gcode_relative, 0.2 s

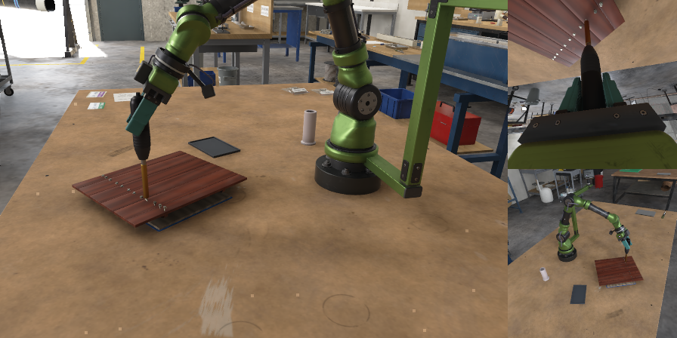R 512 86 207, 55 -2 -84, 0 100 -2, 38. Camera 472 911 459, -22 -89 -40, -97 23 2

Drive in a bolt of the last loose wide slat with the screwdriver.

G91 G1 X-0.4 Y-1.0 Z0.8 A0.0 B0.0 C0.0 S0.3
